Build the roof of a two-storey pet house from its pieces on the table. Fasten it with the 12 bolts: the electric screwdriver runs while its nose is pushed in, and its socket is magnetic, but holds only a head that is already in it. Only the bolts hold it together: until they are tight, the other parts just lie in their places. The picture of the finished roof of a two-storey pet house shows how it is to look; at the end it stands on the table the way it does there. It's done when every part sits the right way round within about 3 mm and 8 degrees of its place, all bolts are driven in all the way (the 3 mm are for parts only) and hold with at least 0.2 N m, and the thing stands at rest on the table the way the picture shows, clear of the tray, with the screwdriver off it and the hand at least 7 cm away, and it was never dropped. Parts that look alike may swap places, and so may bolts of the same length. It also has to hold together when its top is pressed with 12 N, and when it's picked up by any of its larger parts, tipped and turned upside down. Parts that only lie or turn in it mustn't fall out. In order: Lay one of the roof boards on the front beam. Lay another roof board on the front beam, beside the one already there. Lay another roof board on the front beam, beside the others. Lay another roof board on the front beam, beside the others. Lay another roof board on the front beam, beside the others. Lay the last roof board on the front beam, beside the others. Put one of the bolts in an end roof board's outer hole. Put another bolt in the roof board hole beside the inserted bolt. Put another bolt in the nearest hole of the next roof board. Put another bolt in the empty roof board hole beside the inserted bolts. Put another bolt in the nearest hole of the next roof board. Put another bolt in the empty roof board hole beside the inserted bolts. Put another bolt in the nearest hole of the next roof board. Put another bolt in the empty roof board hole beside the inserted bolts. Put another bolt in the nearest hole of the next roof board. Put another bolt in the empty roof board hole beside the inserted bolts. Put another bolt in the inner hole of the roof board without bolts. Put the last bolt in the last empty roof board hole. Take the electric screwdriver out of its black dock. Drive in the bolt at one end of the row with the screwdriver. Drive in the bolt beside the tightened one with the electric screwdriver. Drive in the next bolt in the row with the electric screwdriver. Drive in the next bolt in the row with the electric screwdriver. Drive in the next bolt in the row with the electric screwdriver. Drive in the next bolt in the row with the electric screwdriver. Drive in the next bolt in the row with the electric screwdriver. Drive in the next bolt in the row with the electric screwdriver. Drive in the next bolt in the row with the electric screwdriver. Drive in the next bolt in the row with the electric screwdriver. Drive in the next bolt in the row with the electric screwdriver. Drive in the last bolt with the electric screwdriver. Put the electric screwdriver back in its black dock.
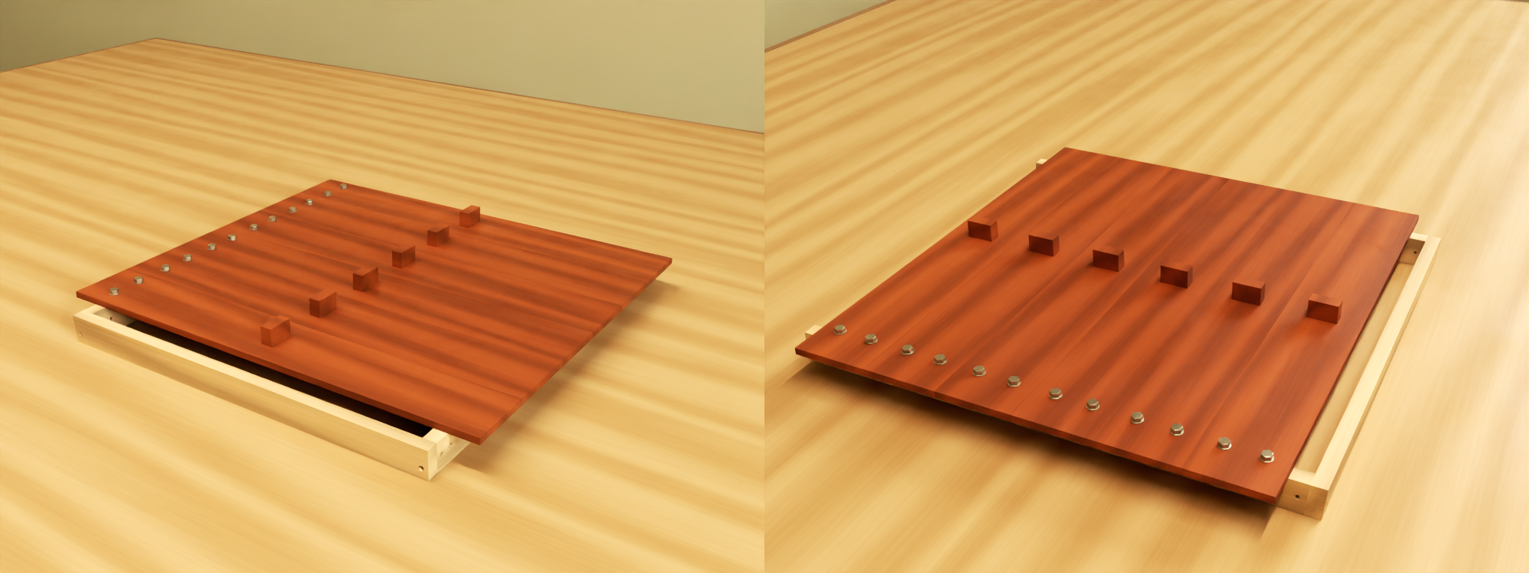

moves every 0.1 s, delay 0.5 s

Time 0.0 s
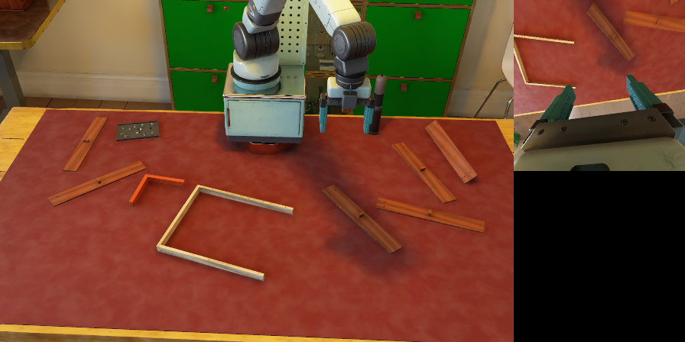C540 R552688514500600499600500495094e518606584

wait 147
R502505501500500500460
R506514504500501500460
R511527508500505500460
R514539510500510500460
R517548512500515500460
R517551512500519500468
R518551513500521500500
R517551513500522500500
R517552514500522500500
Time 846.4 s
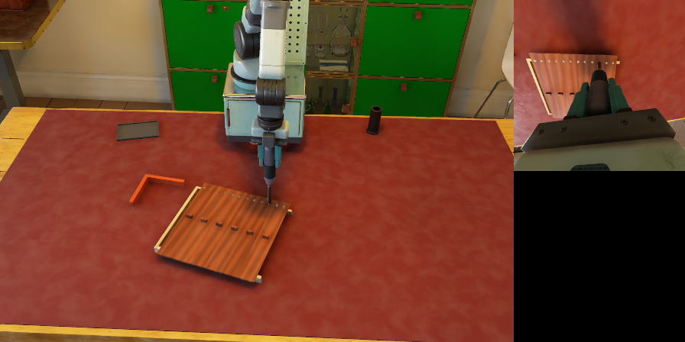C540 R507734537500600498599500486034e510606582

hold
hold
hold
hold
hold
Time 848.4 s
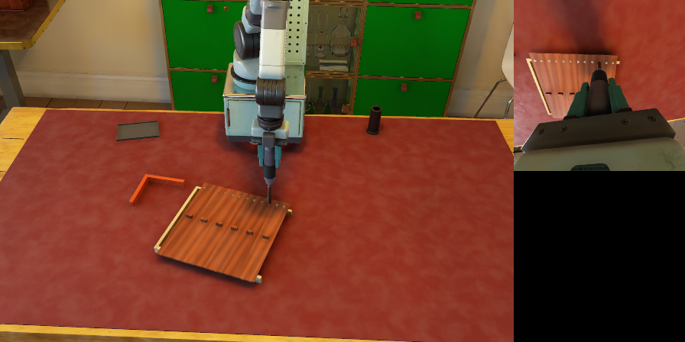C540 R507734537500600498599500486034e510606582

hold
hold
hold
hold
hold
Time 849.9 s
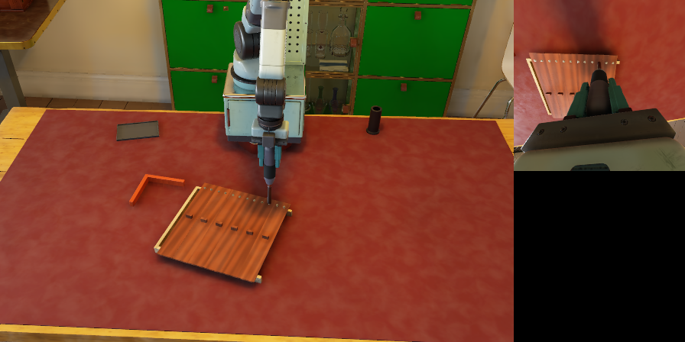C540 R507734537500600498599500486034e510606582

hold
hold
hold
hold
hold
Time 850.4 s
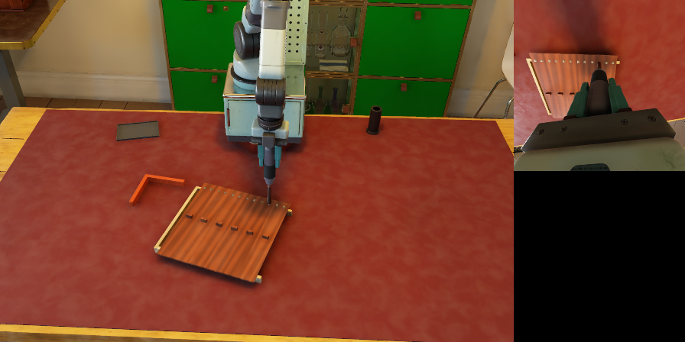C540 R507734537500600498599500486034e510606582

hold
hold
hold
hold
hold
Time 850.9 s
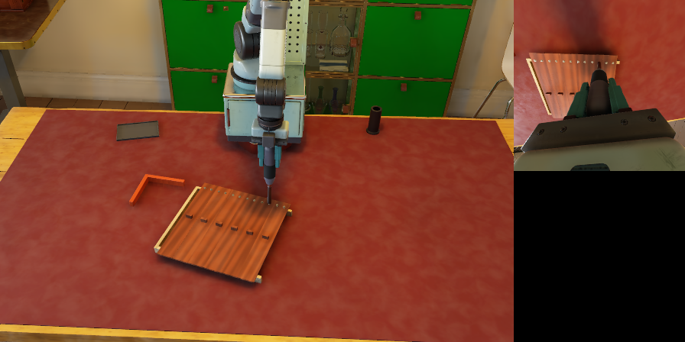C540 R507734537500600498599500486034e510606582

hold
hold
hold
hold
hold
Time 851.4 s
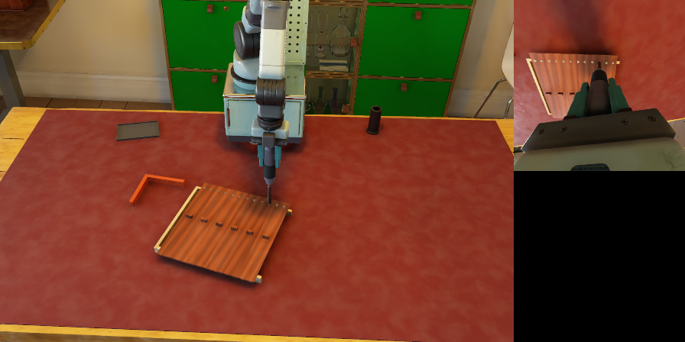C540 R507734537500600498599500486034e510606582

hold
hold
hold
hold
hold
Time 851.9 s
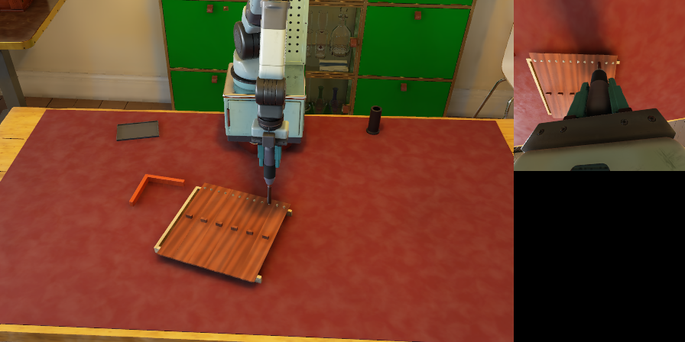C540 R507734537500600498599500486034e510606582

hold
hold
hold
hold
hold
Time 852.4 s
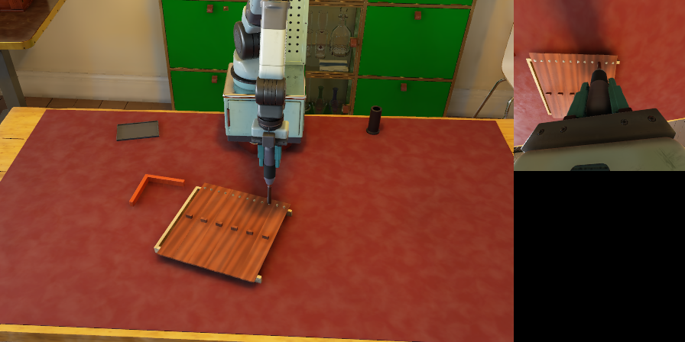C540 R507734537500600498599500486034e510606582

hold
hold
hold
hold
hold
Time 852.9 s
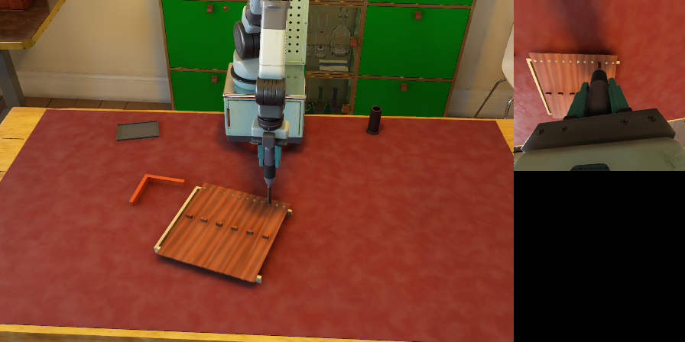C540 R507734537500600498599500486034e510606582

hold
hold
hold
hold
hold
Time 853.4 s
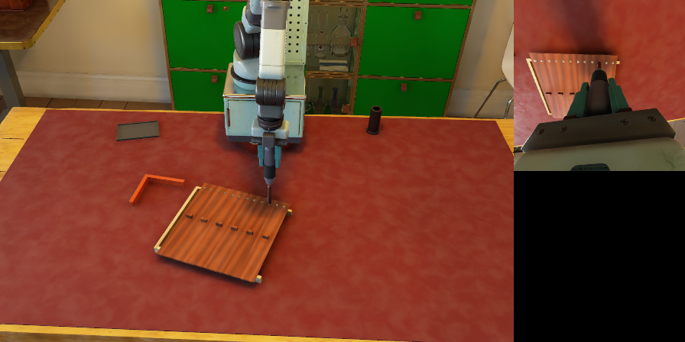C540 R507734537500600498599500486034e510606582

hold
hold
R500500502501500500500
R500499502
R500498502
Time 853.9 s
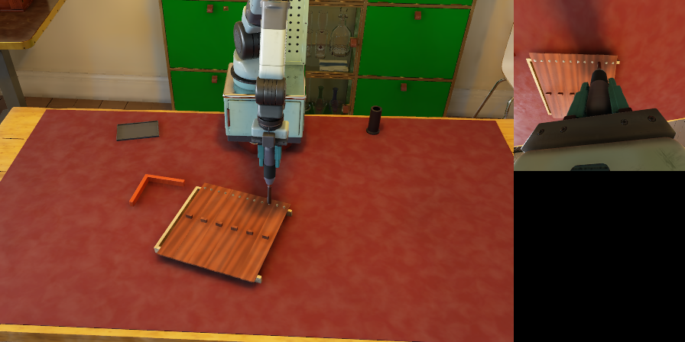C540 R507734537500600498599500486034e510606582

R499497501
R499496500
R500496499
hold
hold
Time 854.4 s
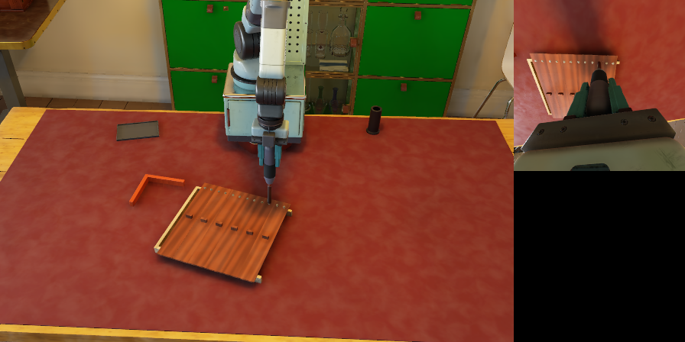C540 R507734538500600498599500486034e511606582

hold
hold
hold
hold
hold
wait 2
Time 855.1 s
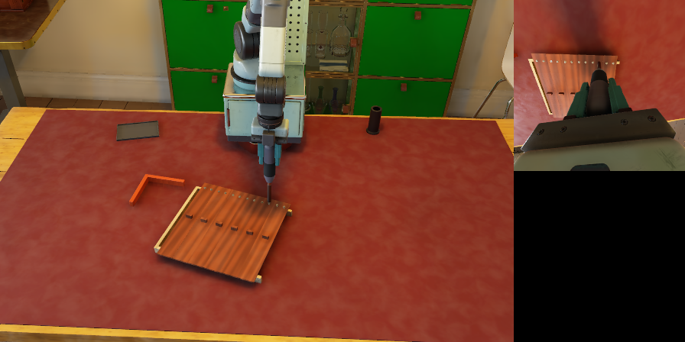C540 R507733538500600498599500486034e510605583

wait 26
R500501499
R500503498
R500504499
R499503500
R499504500
hold
R500504501
R500504501
R500504501
hold
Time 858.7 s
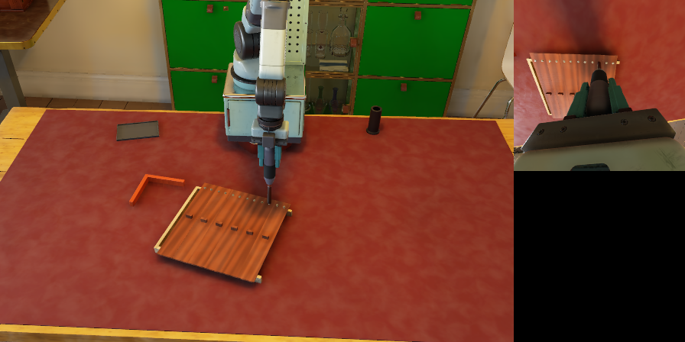C540 R507734537500600498599500486034e510606581

hold
hold
R500503500
hold
R500503500
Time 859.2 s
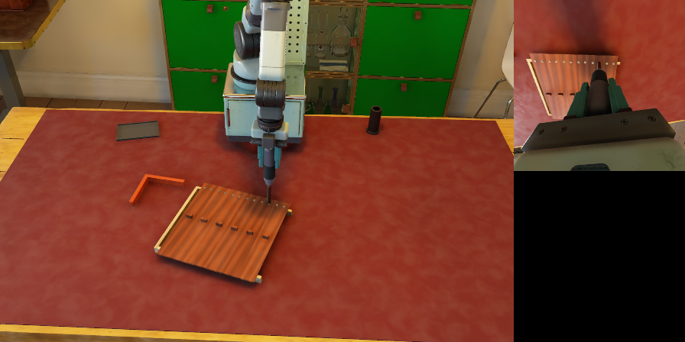C540 R507735537500600499599500486034e510607581

hold
R500503501
hold
R500503500
R500503500
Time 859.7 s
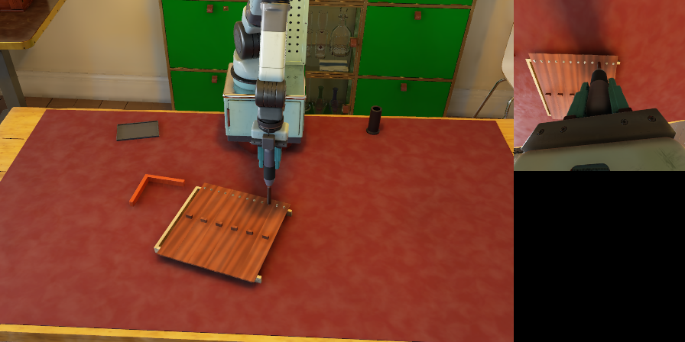C540 R507735537499600499599500486034e511607580

R500504500
hold
hold
hold
hold
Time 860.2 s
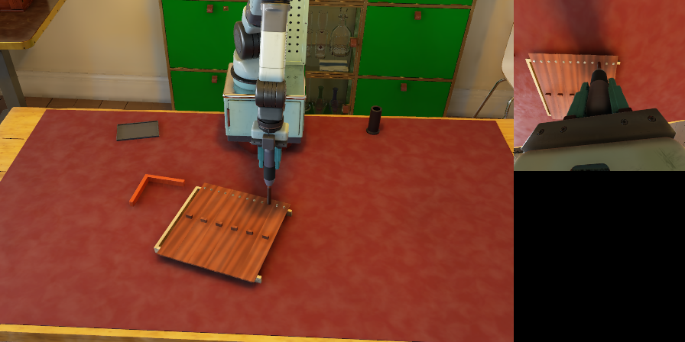C540 R507735537499600498599500486034e511607580

R500504501
hold
hold
hold
R500504501
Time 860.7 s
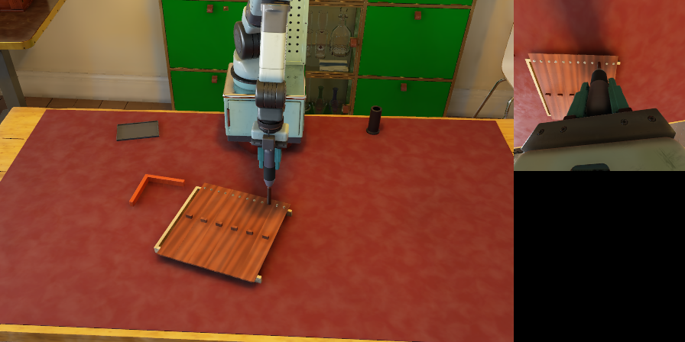C540 R507736537499600499599500486034e511607580

hold
hold
R500504501
hold
R500504501
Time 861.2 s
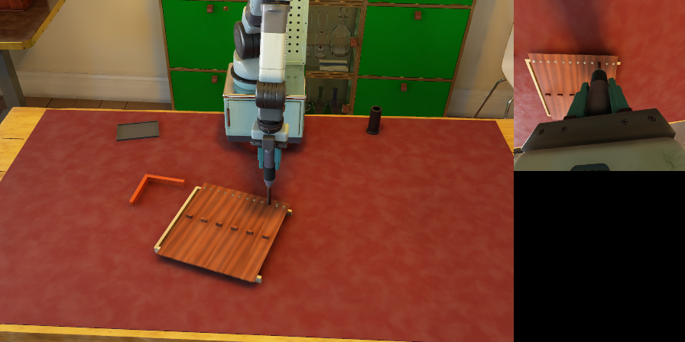C540 R507736537499600498599500486034e511607580

hold
R500504501
hold
hold
hold
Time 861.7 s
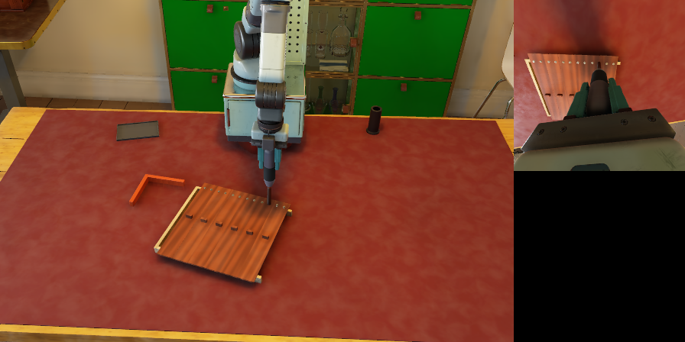C540 R507736537499600498599500486034e511607580

hold
hold
hold
hold
hold
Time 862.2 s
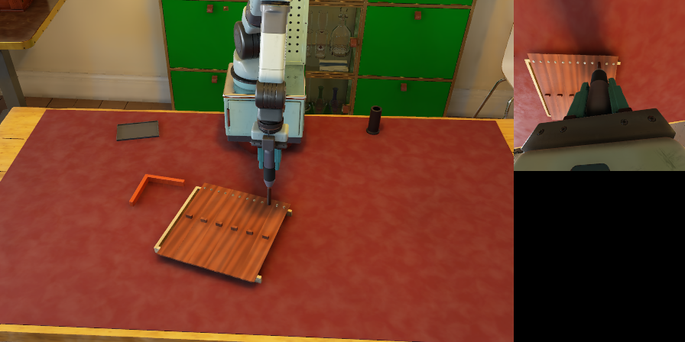C540 R507736537499600498599500486034e511607579

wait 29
R503502500500500502500
R506499500501500505500
R511499499501500509500
R515501497502500512500
R517503496502500514500
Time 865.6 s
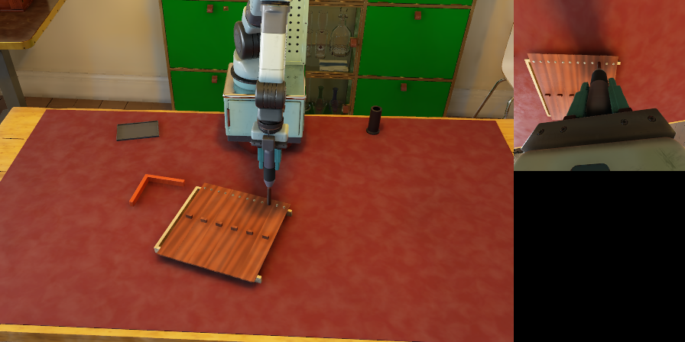C540 R507736537499600498599500486034e511607579

R518504496502500514500
R518504497501500514500
R517504498501500513500
R513503499501499510500
R509501499501499507500
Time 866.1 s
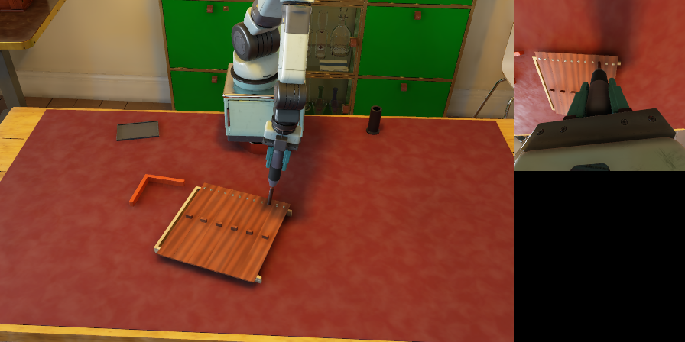C540 R512736537487599500598513486034e523609581

R504497500500500502500
R499493500500500498500
R494491501499500493500
R491489500498500488500
R490490500498500485500
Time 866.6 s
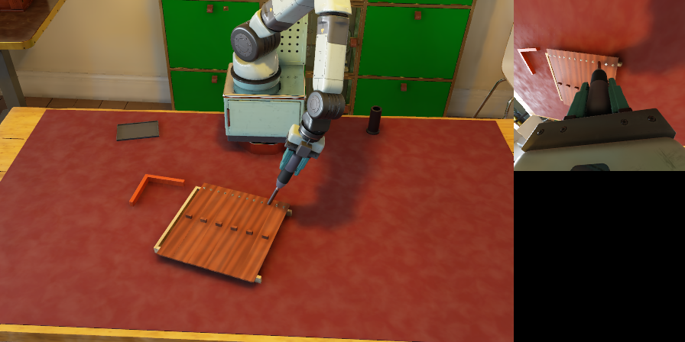C540 R521738535462593503592538487034e544618583

R489492499498500483500
R489495500498500484500
R489497500498500486500
R492498500499500490500
R494498500499500493500
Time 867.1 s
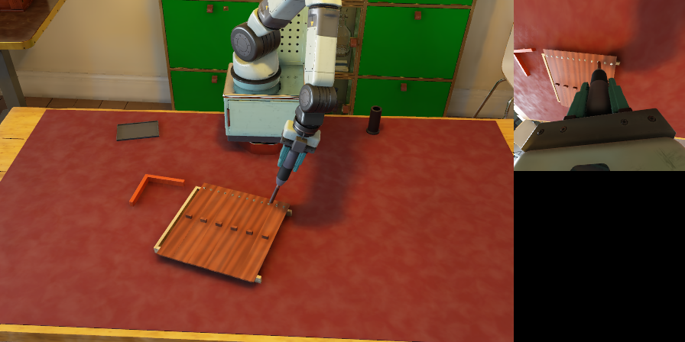C540 R520735535470596502595530487034e537614584

hold
R499498500
hold
hold
hold
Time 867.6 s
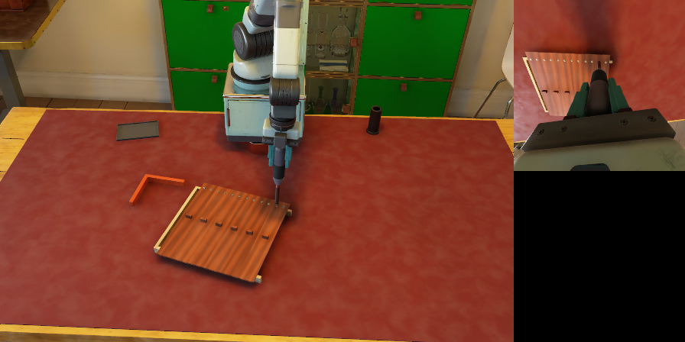C540 R514732535497600499599502486034e517607582

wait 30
R500500500
R499503500
R498504500500500499500
R499504500
R500503500
R500503500
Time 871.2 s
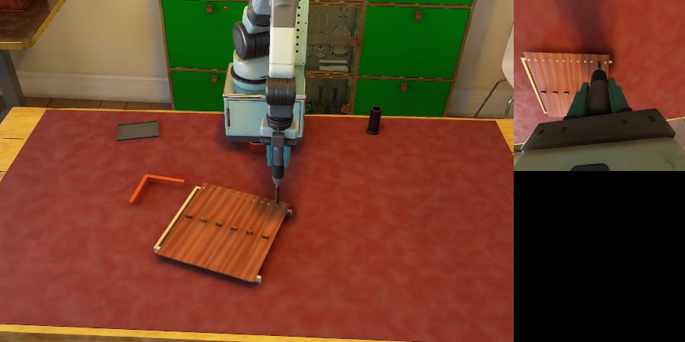C540 R513732535499600498599501486034e515606582

R500503500
R500504500
R501504500
hold
hold
